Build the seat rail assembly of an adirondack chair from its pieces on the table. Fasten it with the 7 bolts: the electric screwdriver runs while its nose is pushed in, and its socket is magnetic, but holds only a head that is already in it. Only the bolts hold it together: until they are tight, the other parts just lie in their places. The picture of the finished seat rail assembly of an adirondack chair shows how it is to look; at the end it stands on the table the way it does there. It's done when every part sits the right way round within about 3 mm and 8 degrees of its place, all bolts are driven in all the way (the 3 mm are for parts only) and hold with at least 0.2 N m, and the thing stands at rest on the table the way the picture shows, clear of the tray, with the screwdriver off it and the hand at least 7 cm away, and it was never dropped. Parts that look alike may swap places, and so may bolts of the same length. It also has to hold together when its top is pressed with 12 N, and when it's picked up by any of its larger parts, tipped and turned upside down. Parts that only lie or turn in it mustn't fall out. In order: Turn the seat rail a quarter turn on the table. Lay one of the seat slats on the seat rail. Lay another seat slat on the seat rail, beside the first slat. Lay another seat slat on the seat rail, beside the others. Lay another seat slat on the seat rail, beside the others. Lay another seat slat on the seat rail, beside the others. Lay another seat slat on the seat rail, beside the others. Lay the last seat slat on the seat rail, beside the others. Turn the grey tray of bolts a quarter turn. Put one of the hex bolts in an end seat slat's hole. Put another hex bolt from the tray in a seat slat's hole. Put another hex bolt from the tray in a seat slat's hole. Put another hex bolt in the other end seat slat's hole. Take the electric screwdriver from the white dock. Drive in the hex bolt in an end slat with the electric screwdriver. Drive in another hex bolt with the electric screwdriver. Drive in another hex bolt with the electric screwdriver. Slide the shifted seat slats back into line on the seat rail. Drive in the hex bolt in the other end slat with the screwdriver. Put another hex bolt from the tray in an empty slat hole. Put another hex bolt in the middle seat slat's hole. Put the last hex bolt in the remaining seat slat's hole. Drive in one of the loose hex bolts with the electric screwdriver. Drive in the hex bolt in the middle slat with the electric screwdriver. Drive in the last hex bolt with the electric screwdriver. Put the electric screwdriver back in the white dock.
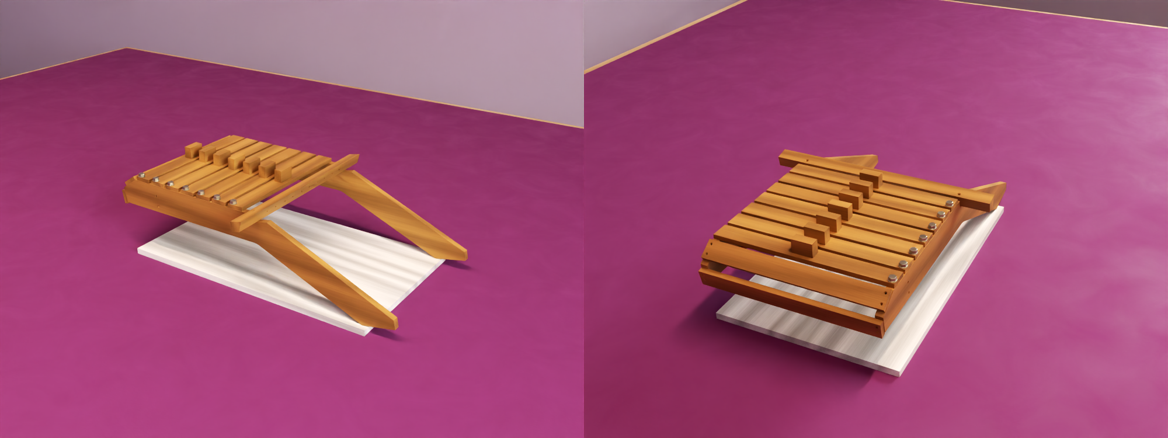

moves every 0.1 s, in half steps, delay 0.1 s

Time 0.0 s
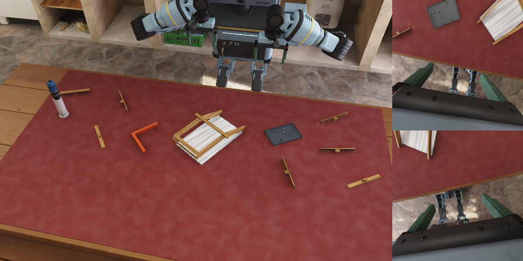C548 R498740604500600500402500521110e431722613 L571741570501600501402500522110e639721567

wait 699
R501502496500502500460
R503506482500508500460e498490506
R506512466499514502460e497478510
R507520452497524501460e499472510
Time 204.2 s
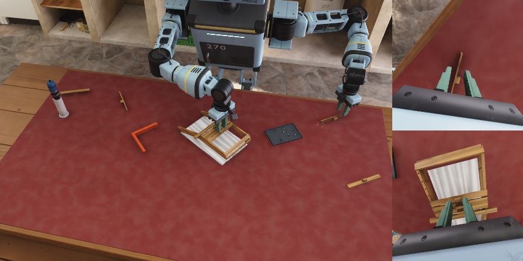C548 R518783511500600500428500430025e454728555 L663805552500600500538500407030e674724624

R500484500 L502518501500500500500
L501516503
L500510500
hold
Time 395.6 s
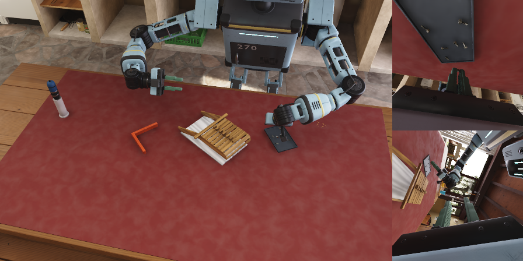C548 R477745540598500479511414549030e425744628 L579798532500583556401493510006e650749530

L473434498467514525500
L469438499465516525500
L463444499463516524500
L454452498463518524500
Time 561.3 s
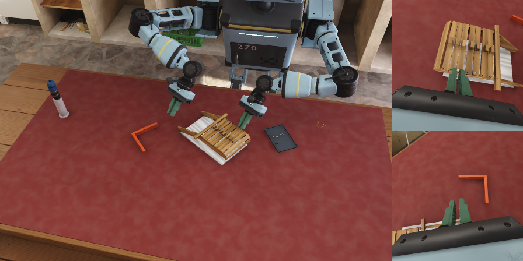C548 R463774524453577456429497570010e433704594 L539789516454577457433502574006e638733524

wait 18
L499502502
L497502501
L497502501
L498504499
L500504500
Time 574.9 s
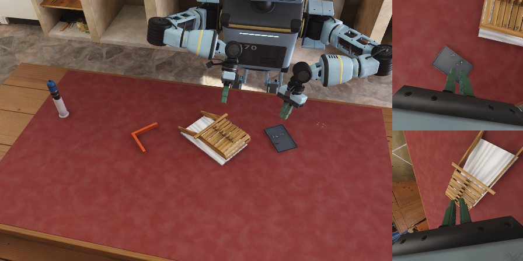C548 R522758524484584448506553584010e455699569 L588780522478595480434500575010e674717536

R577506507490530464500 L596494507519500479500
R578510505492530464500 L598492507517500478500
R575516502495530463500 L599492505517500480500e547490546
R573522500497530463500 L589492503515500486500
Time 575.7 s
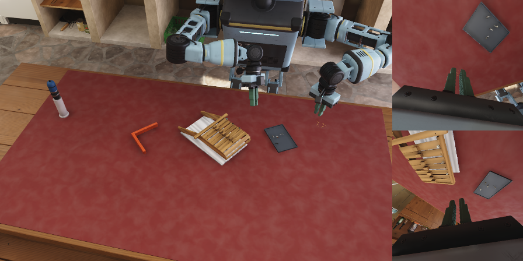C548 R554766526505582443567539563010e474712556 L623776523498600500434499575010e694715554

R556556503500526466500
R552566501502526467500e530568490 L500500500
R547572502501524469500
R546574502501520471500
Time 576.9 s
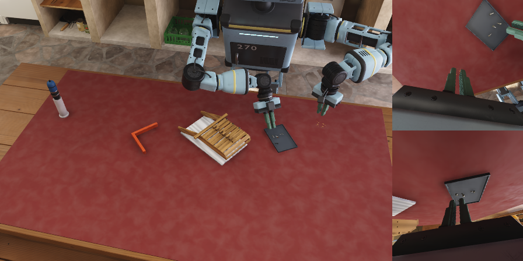C548 R576801526521577440594501534010e488748555 L625776523499600501434499575010e695715556

hold
hold
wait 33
R502506492
R505516483501502498500
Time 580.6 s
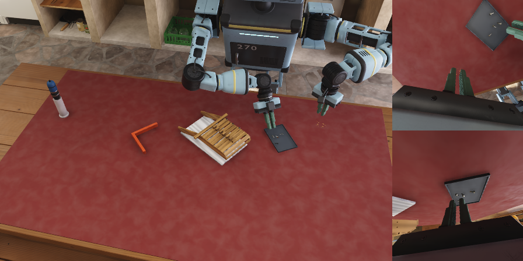C548 R576801526521577440594501534010e488748555 L625776523499600501434499575010e695715556

R507524479
R505524478500502500500
R503520482
R504514487
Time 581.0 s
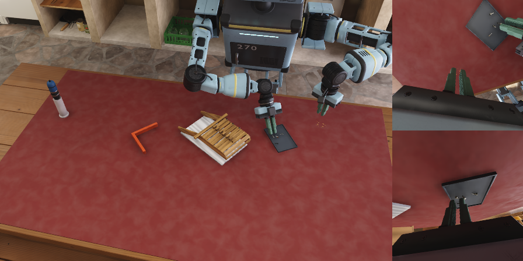C548 R577806521521578440594500533010e490750556 L625776523499600501434499575010e695715556

R504510493
R505506497
R504506501
R502508501
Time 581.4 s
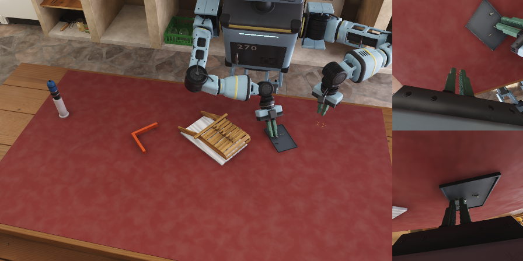C548 R578808520521577440594500533010e491752556 L625776523499600501434499575010e695715556

hold
R500504500
hold
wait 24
R500504500500500500490
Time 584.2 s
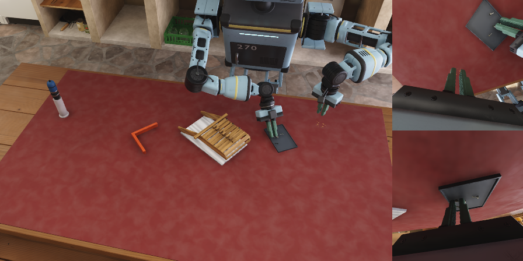C548 R579809520521577440594500533010e491752556 L625776523499600501434499575010e695715556

hold
hold
hold
hold
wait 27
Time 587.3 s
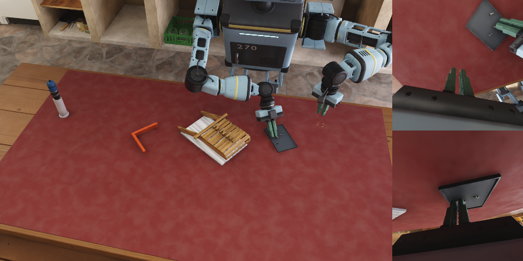C548 R579809520521577440594500533006e491752556 L625776523499600501434499575010e695715556

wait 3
R500500500e501492496 L503500497501498498500
R501486498 L509500490501490498500
R499470497501498504500 L516500482500482500500
R497454497499488516500 L523498474499470502500
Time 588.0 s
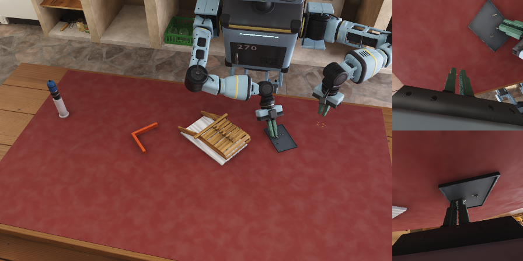C548 R579807520521577440594500533006e491751555 L627776522500600501430499572010e695715556

R494448500497478529500 L527498468500460500500
R489444501498472539500 L527498467500452500500
R487446502499468544500 L528498465500448500500
R487448500500464546500e524418484 L529500467500448500500
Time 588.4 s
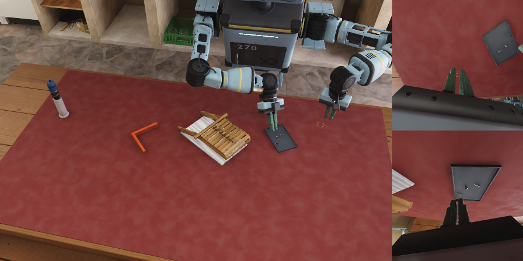C548 R577795520513580442585522549006e493740552 L632775515499600501412499547010e696716557

R486450498500464548500 L528502469500452500500
R487452496502462549500 L525502472498460499500
R487456496504462547500 L520502475498470499500
R485458495506462548500 L517500478500478500500
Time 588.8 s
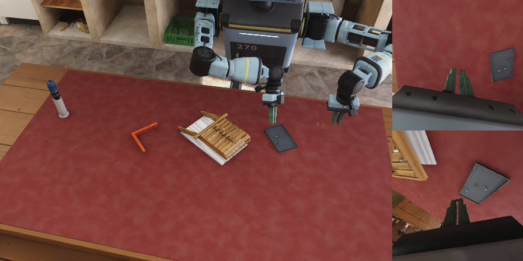C548 R574785519499583444555547569006e499723549 L638776508500600501401499515010e697716558

R480462496508462549500 L514500483500486500500
R476464495510462547500
R471466491511462545500 L501500498500498500500
R466470489513460546500 L500500500
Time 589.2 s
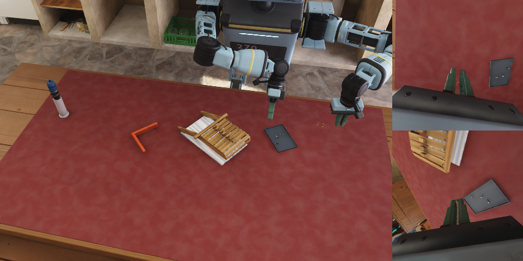C548 R569777518485584448515554583006e503711549 L640776506499600501400499506010e697716558

R462476488515460546500
R456486486517462545500
R454496486517462545500
R451502483520464544500
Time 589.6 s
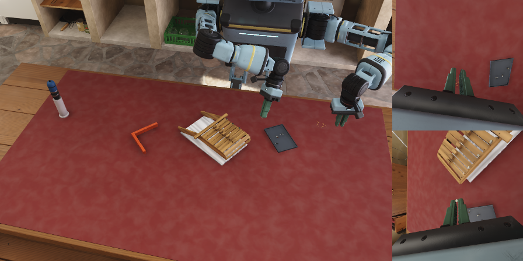C548 R560772516472582451473542587006e504703551 L640776506499600501400499506010e697716558

R448508484521464542500
R450518487521466540500
R455528488522468538500
R464536489520474531500
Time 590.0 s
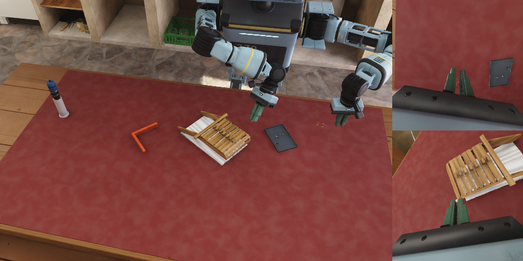C548 R550775512459579454441515579006e503701551 L640776506499600501400499506010e697716558

R473540492514482523500
R481538492507490511500
R489532495501496503500
R495516496
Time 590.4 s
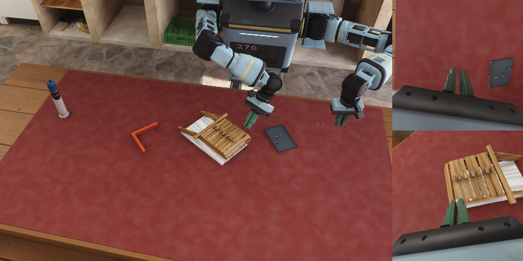C548 R544783511453577456431499573006e504704550 L640776506499600501400499506010e697716558

hold
hold
hold
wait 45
R500502500498504499500
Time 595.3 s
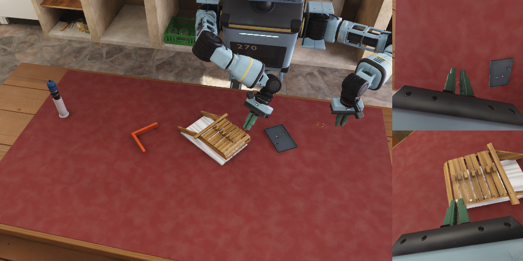C548 R544784510453577456431500573006e504706550 L640776506499600501400499506010e697716558

R503506497494512494500
R504510495488516490500
R503510497486518490500
R504510499486518491500
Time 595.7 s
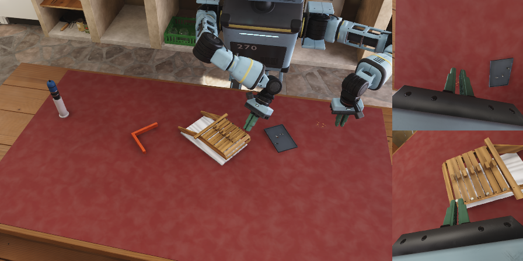C548 R544786510453576456438508578006e504707550 L640776505499600501400499506010e697716558

R505508497486518490500
R505508497490514493500
R503504499495508496500
hold
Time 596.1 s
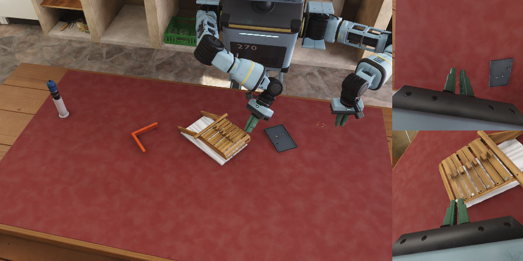C548 R545788509452575455448518584006e505710550 L640776506499600501400499506010e697716558

hold
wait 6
R500502500
R500504500
R500506500
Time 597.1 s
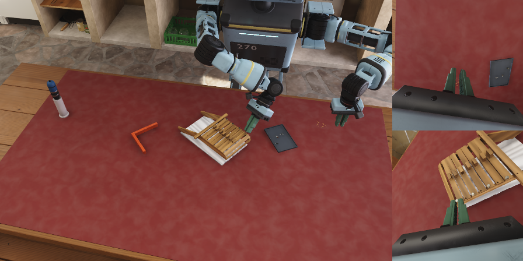C548 R545788509452575455449518584006e505710550 L640776506499600501400499506010e697716558

R499506502
R499504502
R500502500
R500502500
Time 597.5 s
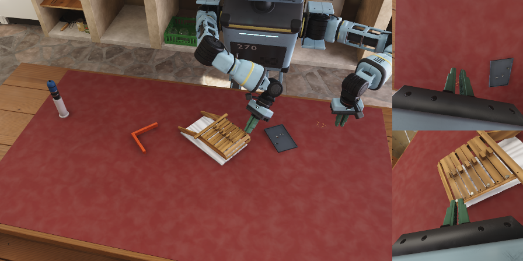C548 R545789510452575455449518584006e506711549 L640776506499600501400499506010e697716558

hold
hold
R499500497
hold
R501500498
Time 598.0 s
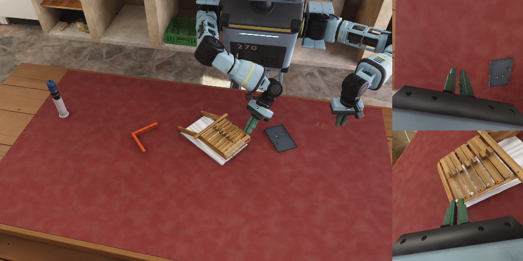C548 R545789509452575455449518584006e506711549 L640776506499600501400499506010e697716558

R504500499
R504500501
R501500503
R499500504
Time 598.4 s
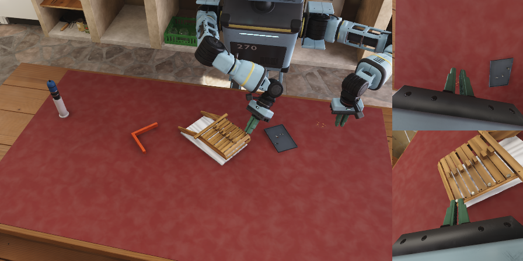C548 R546789509452575455449518584006e506711549 L640776506499600501400499506010e697716558

R496500501
hold
R499502496
hold
